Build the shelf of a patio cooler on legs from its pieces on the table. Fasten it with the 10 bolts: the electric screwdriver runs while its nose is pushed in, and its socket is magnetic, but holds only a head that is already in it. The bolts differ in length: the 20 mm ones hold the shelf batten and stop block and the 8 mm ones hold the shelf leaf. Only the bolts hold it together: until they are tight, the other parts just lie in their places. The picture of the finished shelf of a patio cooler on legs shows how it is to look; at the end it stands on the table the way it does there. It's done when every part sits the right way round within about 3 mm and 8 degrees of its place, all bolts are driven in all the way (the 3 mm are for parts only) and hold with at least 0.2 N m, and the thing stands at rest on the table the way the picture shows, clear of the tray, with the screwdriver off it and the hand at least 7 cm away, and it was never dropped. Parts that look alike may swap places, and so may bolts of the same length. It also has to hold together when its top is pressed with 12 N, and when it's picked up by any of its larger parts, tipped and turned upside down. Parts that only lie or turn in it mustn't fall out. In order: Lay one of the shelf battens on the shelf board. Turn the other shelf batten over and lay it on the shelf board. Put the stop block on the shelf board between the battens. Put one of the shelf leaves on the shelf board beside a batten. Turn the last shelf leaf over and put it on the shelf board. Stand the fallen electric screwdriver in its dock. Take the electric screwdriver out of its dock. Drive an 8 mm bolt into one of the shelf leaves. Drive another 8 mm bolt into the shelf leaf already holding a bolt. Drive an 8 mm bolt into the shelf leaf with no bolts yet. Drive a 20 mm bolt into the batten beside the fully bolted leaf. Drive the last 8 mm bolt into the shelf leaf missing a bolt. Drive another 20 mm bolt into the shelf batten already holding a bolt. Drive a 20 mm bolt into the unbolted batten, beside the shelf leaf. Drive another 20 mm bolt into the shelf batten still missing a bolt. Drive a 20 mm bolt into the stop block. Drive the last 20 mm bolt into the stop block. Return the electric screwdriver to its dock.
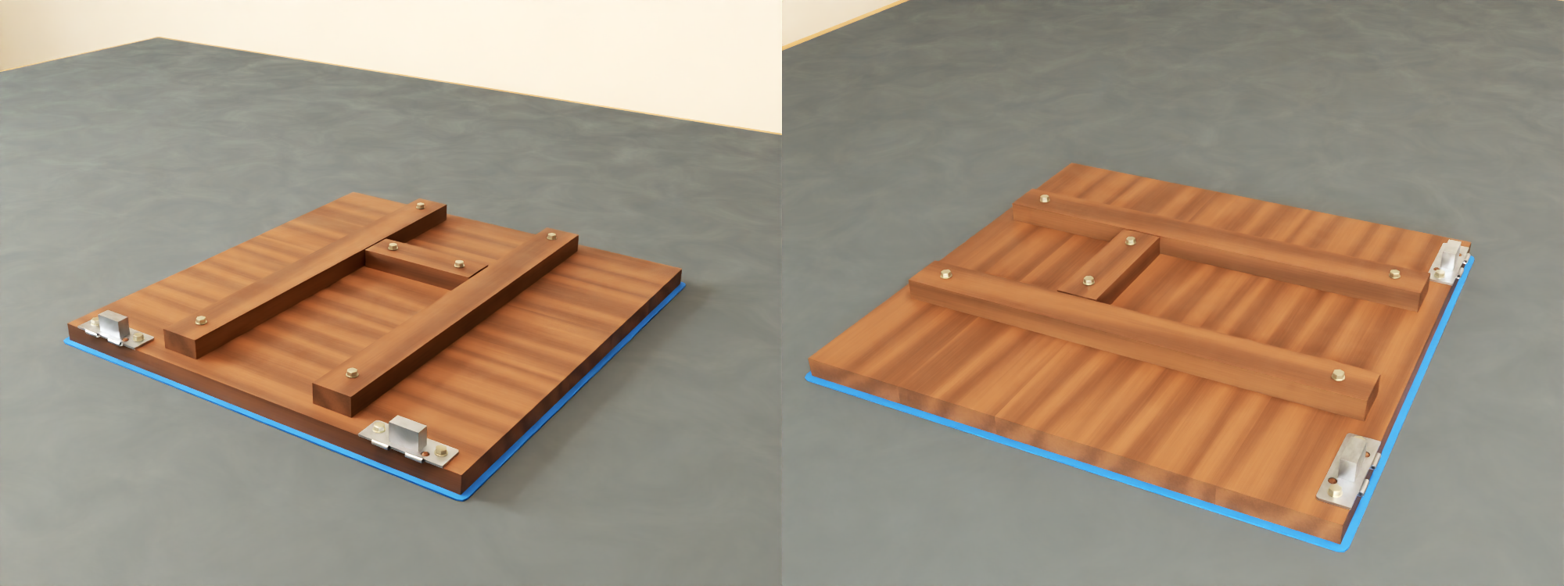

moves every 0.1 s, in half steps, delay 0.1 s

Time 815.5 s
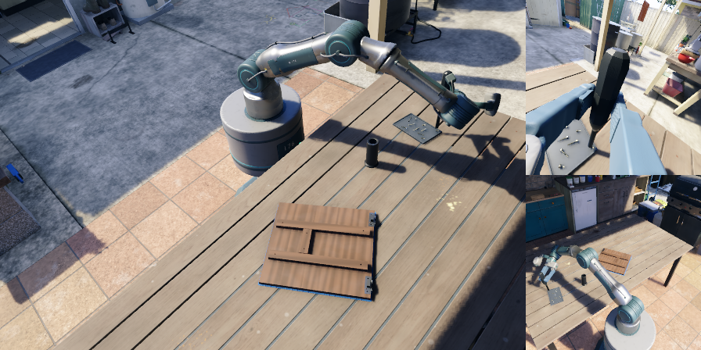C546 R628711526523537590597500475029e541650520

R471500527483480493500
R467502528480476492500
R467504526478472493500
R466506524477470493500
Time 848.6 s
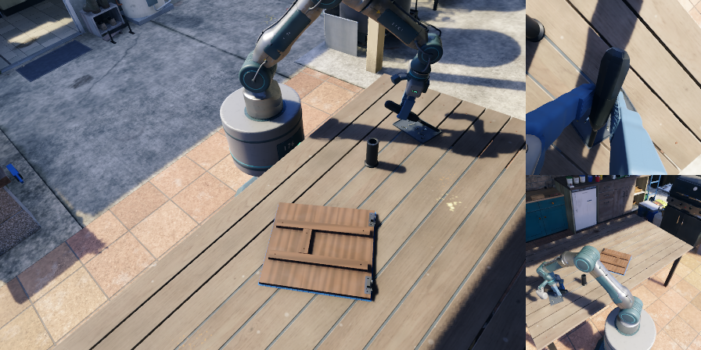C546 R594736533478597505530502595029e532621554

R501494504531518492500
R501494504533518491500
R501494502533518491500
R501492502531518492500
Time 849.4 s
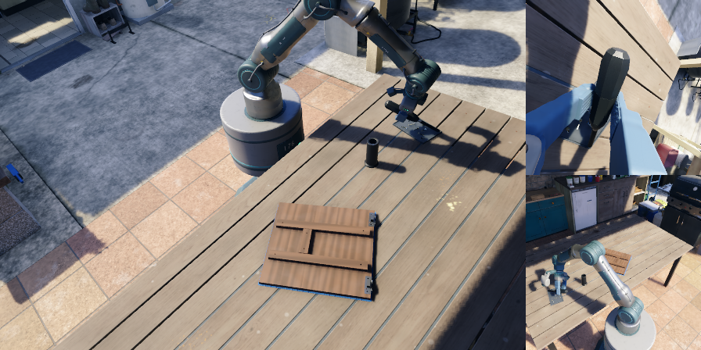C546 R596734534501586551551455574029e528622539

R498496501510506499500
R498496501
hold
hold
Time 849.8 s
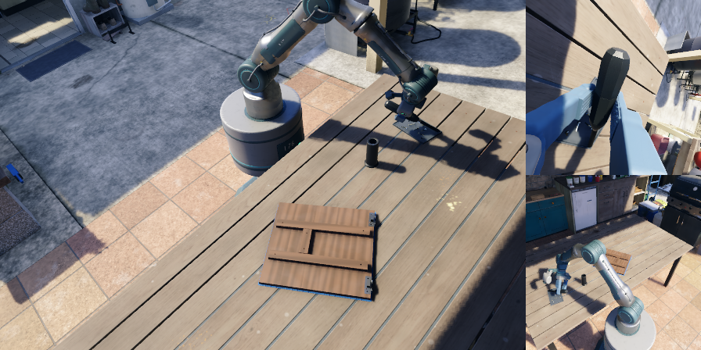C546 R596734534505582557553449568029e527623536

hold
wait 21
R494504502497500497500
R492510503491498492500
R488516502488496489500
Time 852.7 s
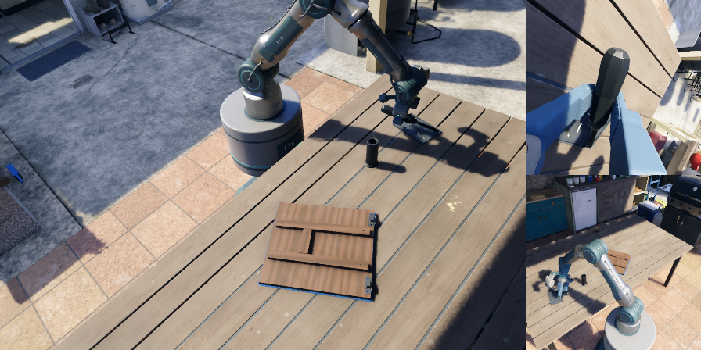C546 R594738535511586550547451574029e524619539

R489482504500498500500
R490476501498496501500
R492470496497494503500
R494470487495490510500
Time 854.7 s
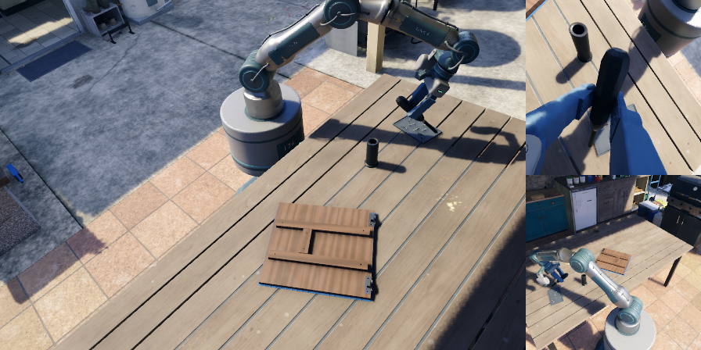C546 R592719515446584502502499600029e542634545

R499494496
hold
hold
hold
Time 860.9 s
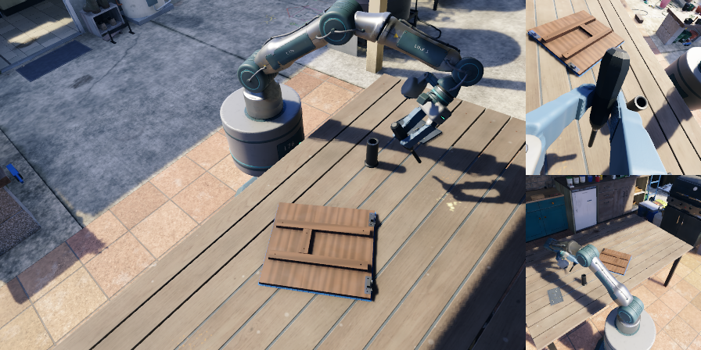C546 R571709469431571484477499597029e537638528

R451488400494484515500
R453486400494484513500
R453486400494484513500
R454484402494484513500
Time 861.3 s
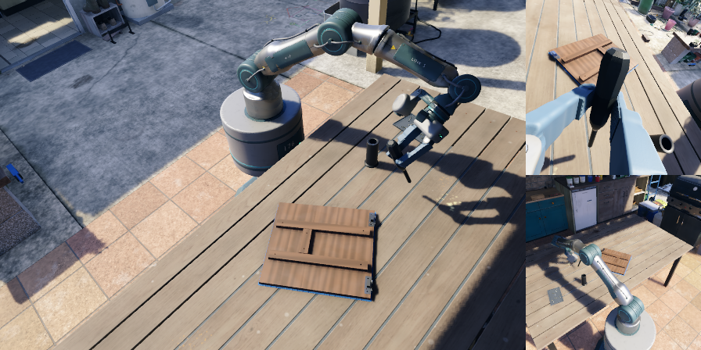C546 R562707448427563475467499594029e535642520

R454486402492484513500
R456488403492484513500
R456488403492484513500
R455490404492484513500
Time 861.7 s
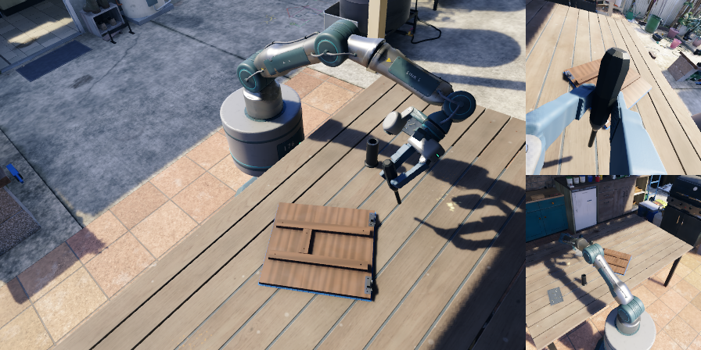C546 R552705427424555465457499590029e532647513

R453490404491482511500
R453492404491482511500
R455490404491484511500
R456492403491484511500
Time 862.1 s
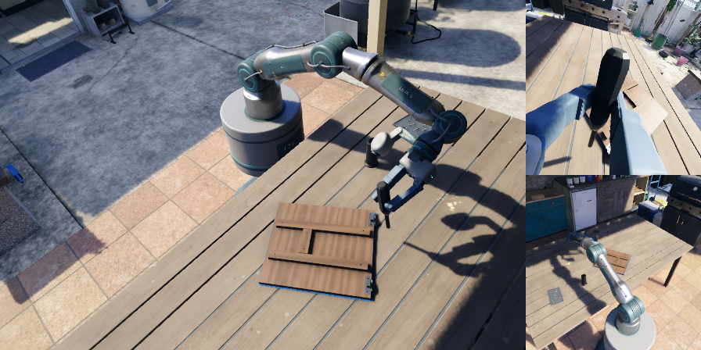C546 R543704406424546454447499585029e528651505

R459494404489482512500
R459492404489482512500
R461490403489484512500
R463494409491486510500
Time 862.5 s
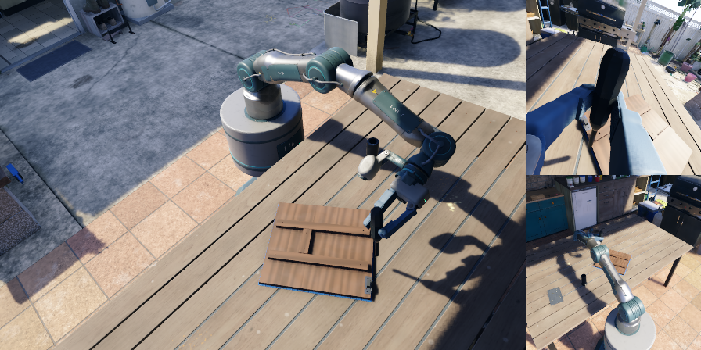C546 R534703386427537443439499579029e524659497

R467500422492486509500
R475510445494490506500
R485516469
R494512487
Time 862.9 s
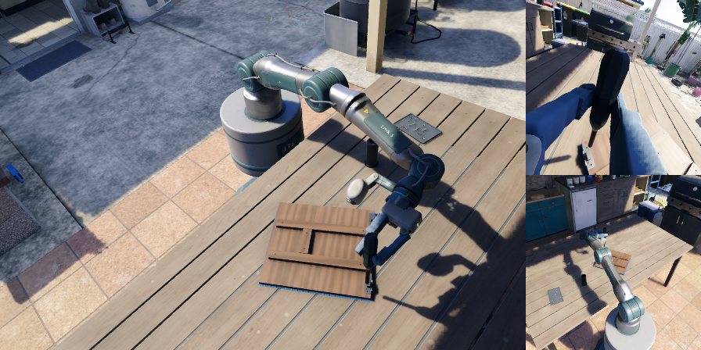C546 R527704369429530436433499574029e521670490

hold
hold
hold
hold
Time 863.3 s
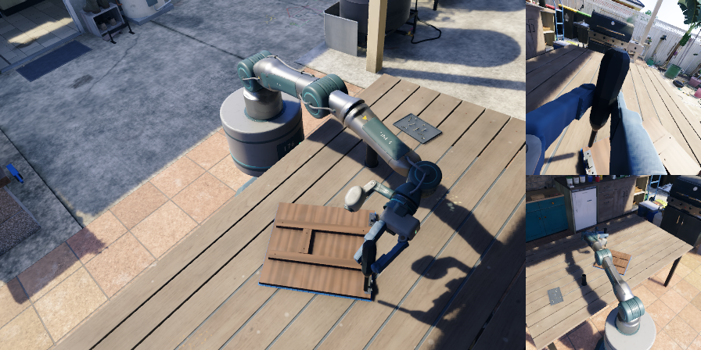C546 R526706367430529435432499573029e520673489

hold
hold
hold
hold
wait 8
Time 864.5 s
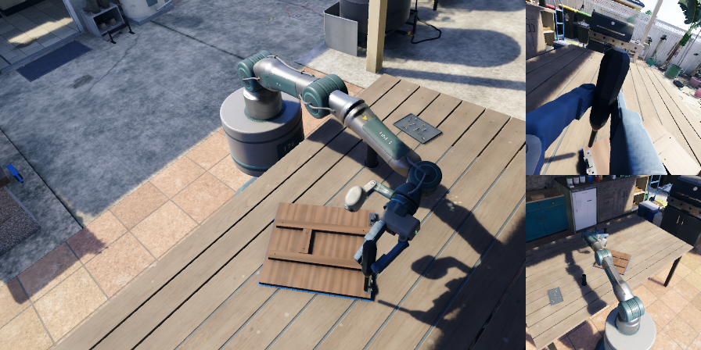C546 R526706367430529435432499573029e520673489

hold
hold
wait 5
R500498506
R503500508
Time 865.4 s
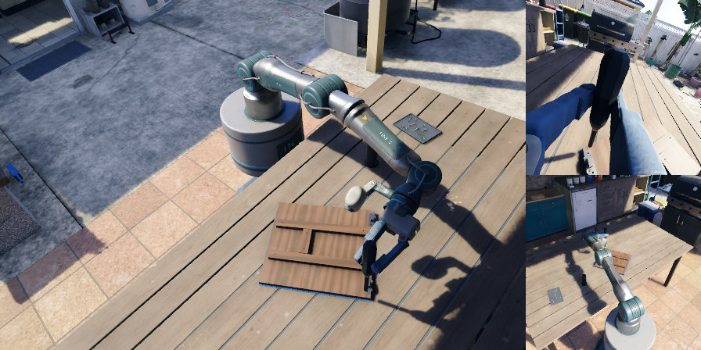C546 R526706367430529435432499573029e520673489

R503502508
R503502509
R503504509
R506502511
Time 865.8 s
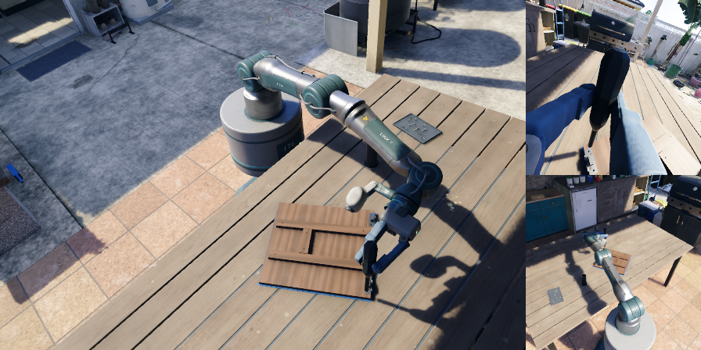C546 R527708367430529435432499573029e521673489

R503502509
R501502510
R499502509
R499502504
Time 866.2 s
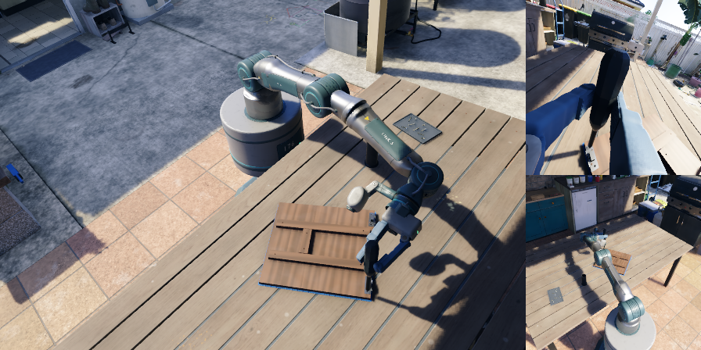C546 R528709369430529435432499573029e521673489

R499502503
R497502503
R497502503
R499496504
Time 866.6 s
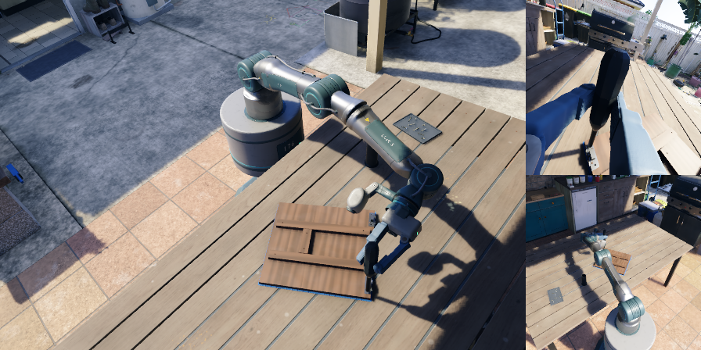C546 R528710368430529435432499573029e521673489

R499494504
hold
hold
hold
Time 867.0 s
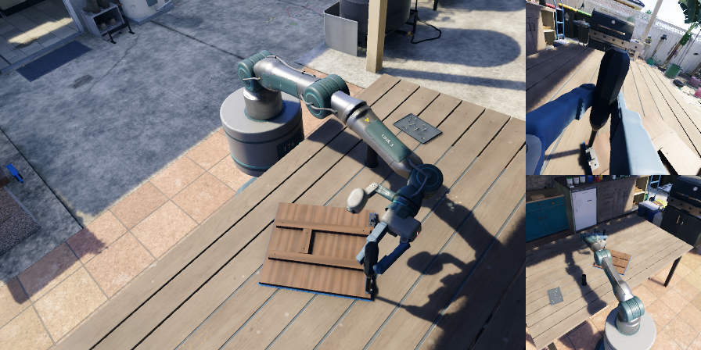C546 R528711368430529435432499573029e521674489

hold
hold
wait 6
R497492505
R497490505
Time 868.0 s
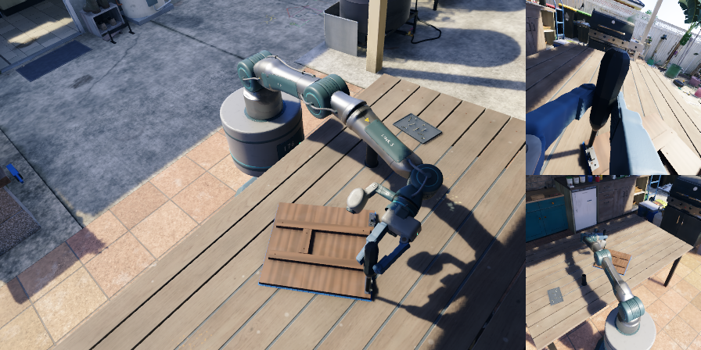C546 R527711368430529435432499573029e521674489

R497492505
R499498504
R499502504
R499502504
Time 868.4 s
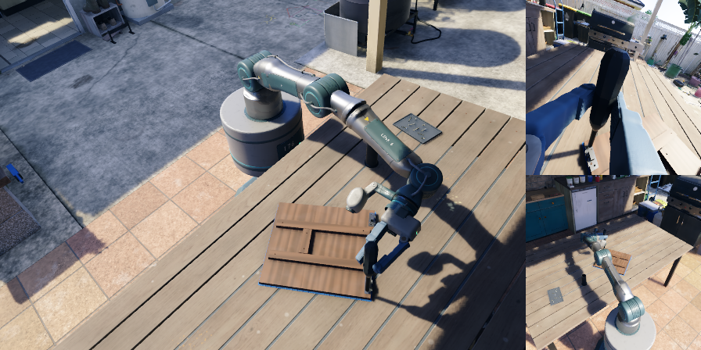C546 R527710368430529435432499573029e521673489

R500502506
R499494504
hold
hold
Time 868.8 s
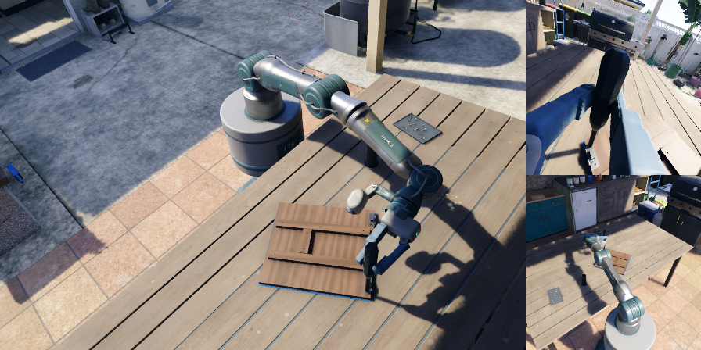C546 R527711369430529435432499573029e521674489

hold
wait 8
R497494505
R497492505
hold
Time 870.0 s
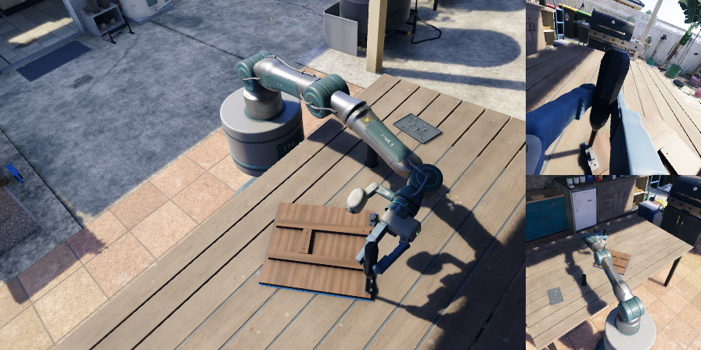C546 R527711368430529435432499573029e521673489

R500494506
R500498506
R500500506
R497502505
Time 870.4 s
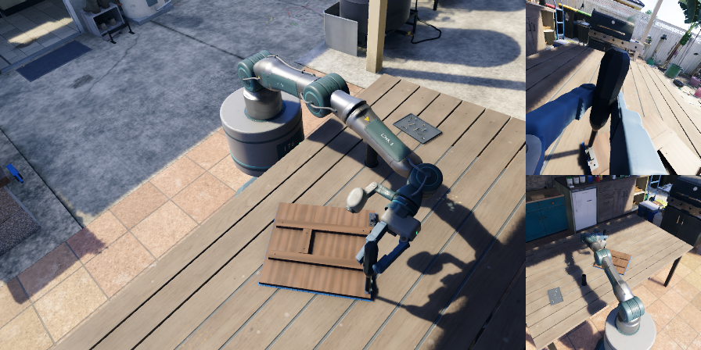C546 R527710369430529435432499573029e521673489

R499496504
hold
hold
hold
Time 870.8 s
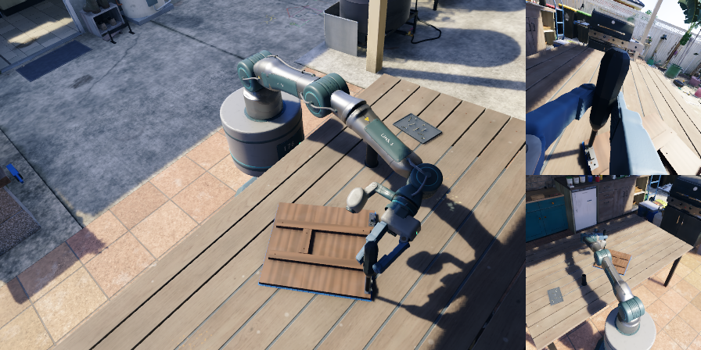C546 R527710369430529435432499573029e521673489

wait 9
R497494503
hold
R497492505
hold
hold
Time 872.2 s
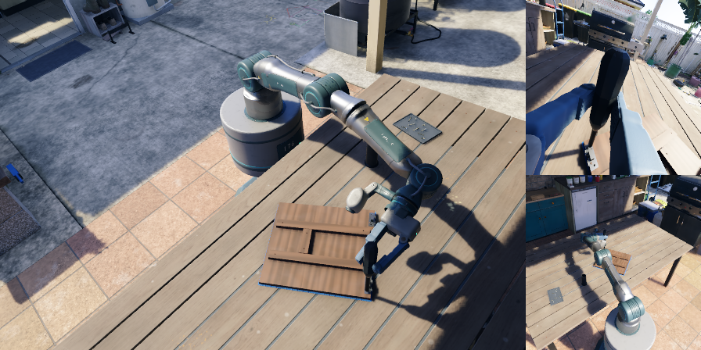C546 R527710369430529435432499573029e521673489

R499496504
hold
hold
hold
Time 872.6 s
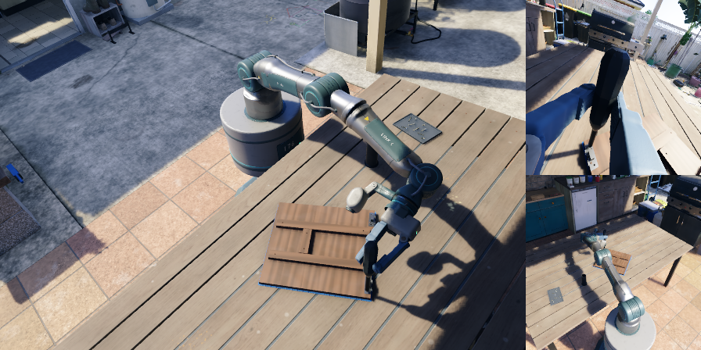C546 R527710369430529435432499573029e521672489

hold
R501496504
R501498504
R499500504
R497502505
R497502505
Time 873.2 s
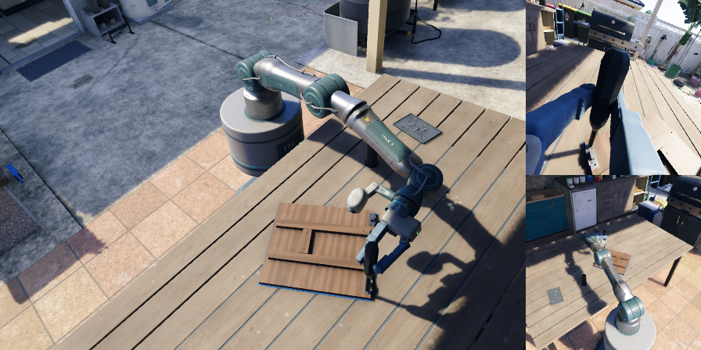C546 R527711369430529435432499573029e521673489

R499502504
R499502504
R499496504
hold
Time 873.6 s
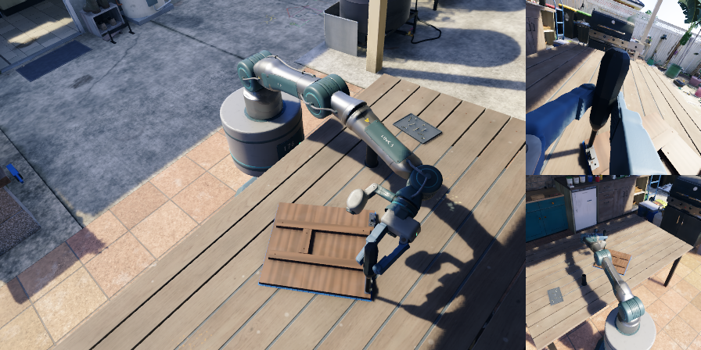C546 R527712369430529435432499573029e521674489

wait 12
R497502505
R497504505
R499506504
R499506504
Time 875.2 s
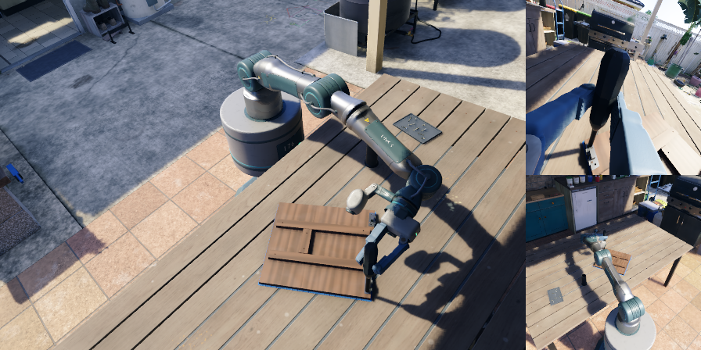C546 R527712369430529435432500573029e521673489

R499506504
R499506504
hold
R499508503
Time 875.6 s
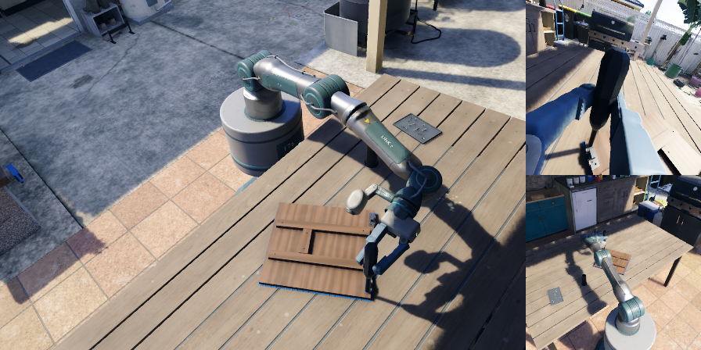C546 R527712369430529435432500573029e521674489

hold
hold
R497506505
R497508505
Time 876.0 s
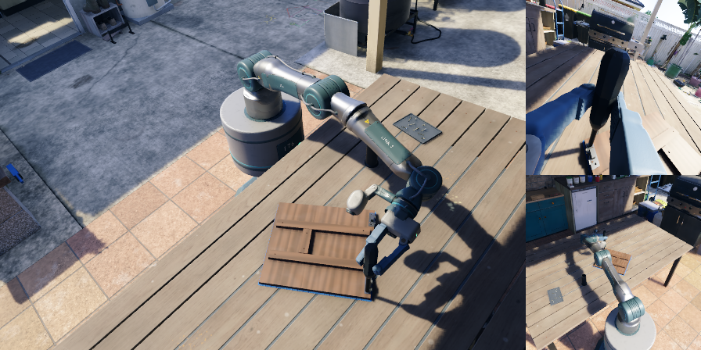C546 R527713369430529435432499573029e521675489

hold
hold
hold
R499508503
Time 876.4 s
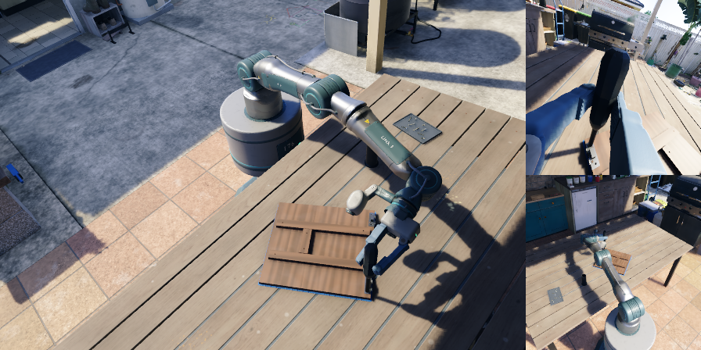C546 R527713369430529435432500573029e521674489

hold
hold
hold
hold
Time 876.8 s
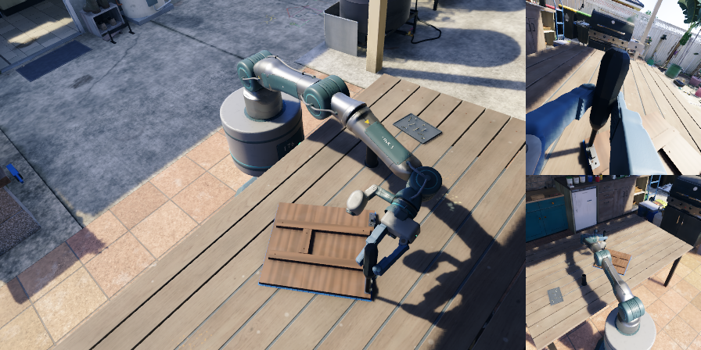C546 R527713369430529435432500573029e521675489

R499508504
hold
hold
R497508503
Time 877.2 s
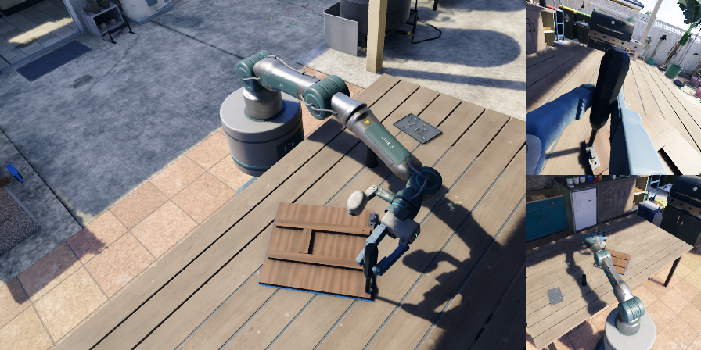C546 R527713369430529435432500573029e522675489

hold
hold
R499508503
hold
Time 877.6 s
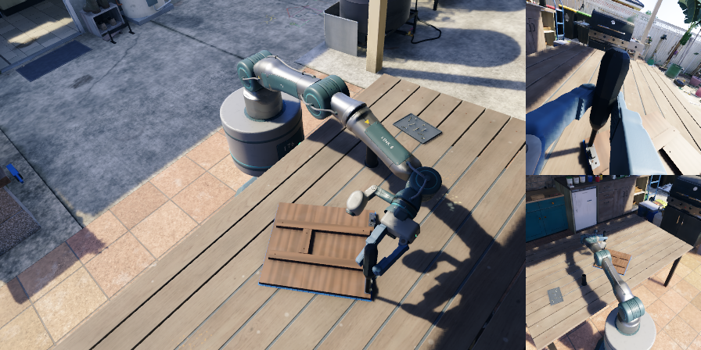C546 R527713369430529435432500573029e521675489

hold
hold
hold
hold
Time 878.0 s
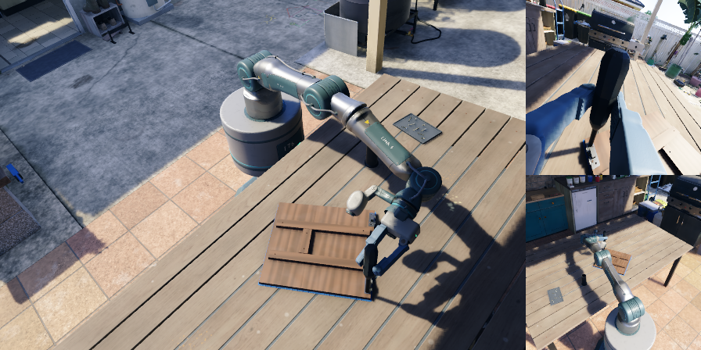C546 R527713369430529435432500573029e521675489

R499510504
hold
hold
R497508503
hold
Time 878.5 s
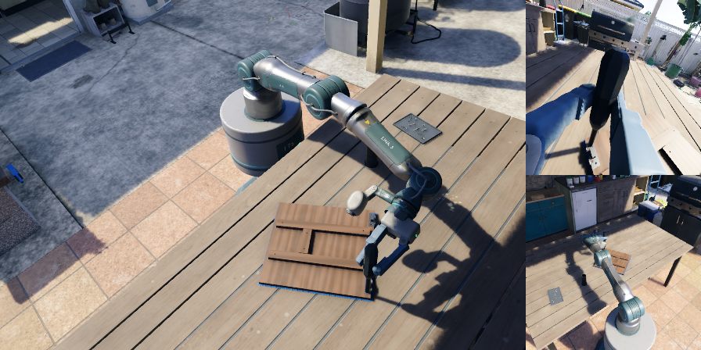C546 R527713369430529435432500573029e522675489

hold
R499510503
hold
R499508503
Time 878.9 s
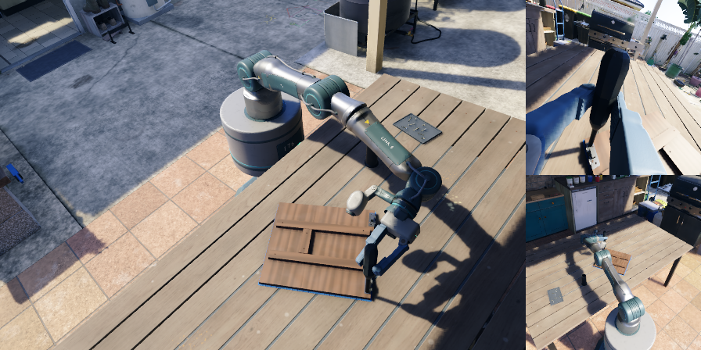C546 R527713369430529435432500573029e521675489

hold
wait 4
R497510505
hold
R499510503
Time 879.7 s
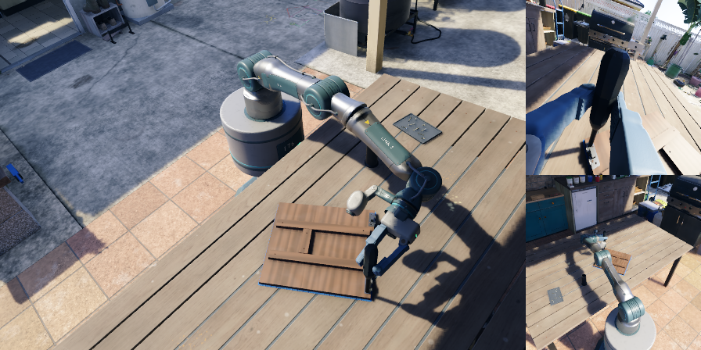C546 R527713369430529435432500573029e521675489

hold
hold
hold
hold
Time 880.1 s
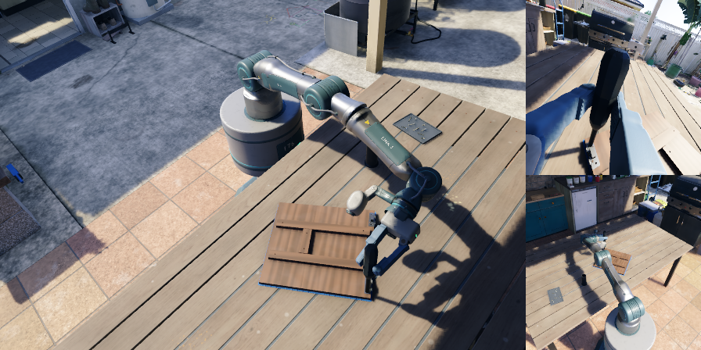C546 R527713369430529435432500573029e522675489

hold
hold
hold
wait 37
R499496503
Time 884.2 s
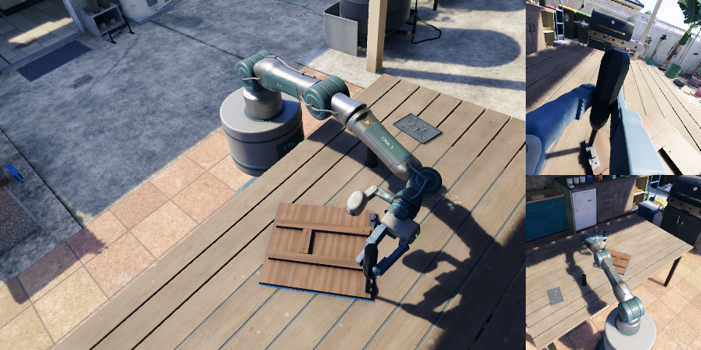C546 R527713369430529435432500573029e522675489

R499478504
R501456510
R507440521
R518442547504496499500
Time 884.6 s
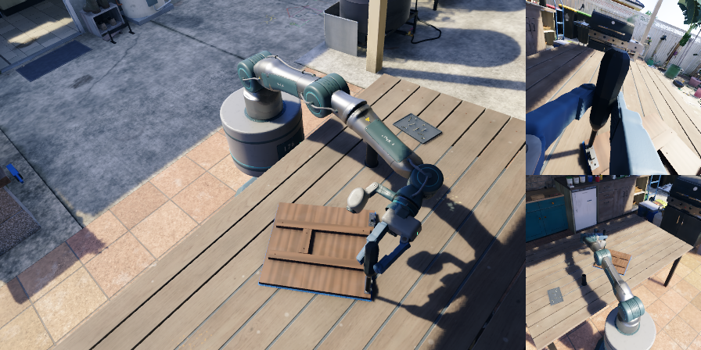C546 R528709369430529435432499573029e521673490

R527470573506492498500
R539486595506490500500
R543494602508492499500
R545498601510492499500
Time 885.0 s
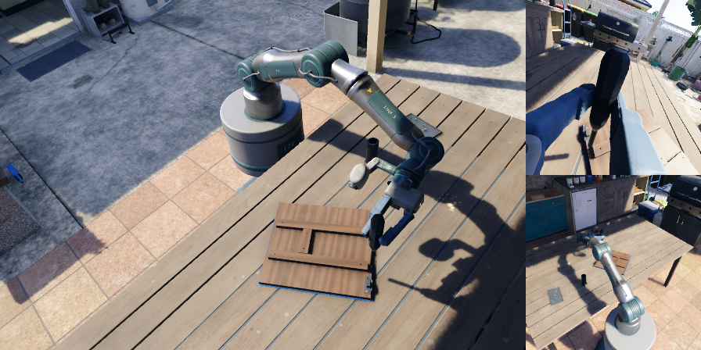C546 R534703385434531432427497569029e522652499

R542498600509490497500
R542496600509490497500
R544498597509490497500
R545502595509492497500
